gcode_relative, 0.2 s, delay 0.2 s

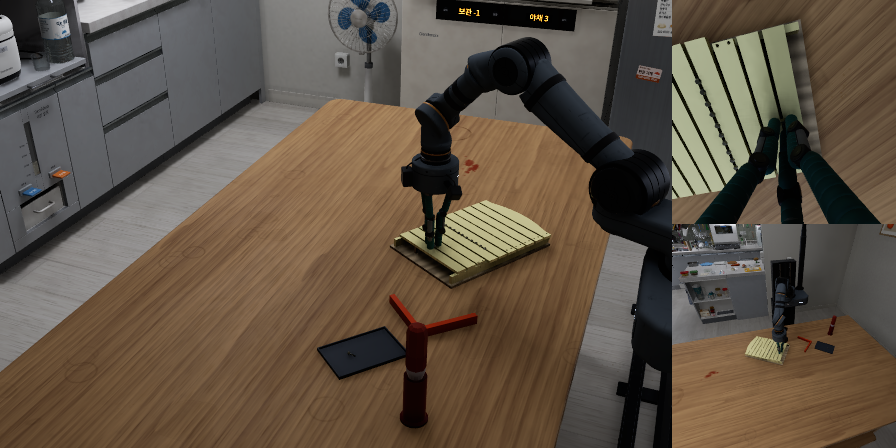R 593 -224 45, -1 2 -100, 6 100 2, 10. Base. Camera 192 1249 945, 34 -80 -49, -92 -39 -2

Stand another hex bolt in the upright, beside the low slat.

G91 G1 X0.0 Y0.0 Z0.0 A0.0 B0.0 C0.0 S13.8
